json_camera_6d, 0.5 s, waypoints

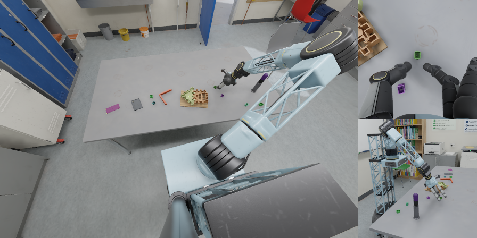R 377 -309 1107, -29 15 95, 67 -67 31, 29, tips 0 -27 176, 30 125 157, 0 25 178, -30 125 157. Base. Camera 879, 0 -48 -88
{"arm": {"position": [0.377, -0.309, 1.107], "rotation": [-0.681, -0.726, -0.095, 0.672, -0.672, 0.310], "gripper": 0.029, "thumb": [0.000, -0.027, 0.176], "index": [0.030, 0.125, 0.157], "middle": [0.000, 0.025, 0.178], "ring": [-0.030, 0.125, 0.157]}, "base": [0.000, 0.000, 0.000]}

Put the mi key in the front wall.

{"arm": {"position": [0.385, -0.304, 1.105], "rotation": [-0.578, -0.753, -0.314, 0.681, -0.657, 0.323], "gripper": 0.029, "thumb": [0.000, -0.027, 0.176], "index": [0.030, 0.124, 0.158], "middle": [0.000, 0.025, 0.178], "ring": [-0.030, 0.125, 0.157]}, "base": [0.000, 0.000, 0.000]}
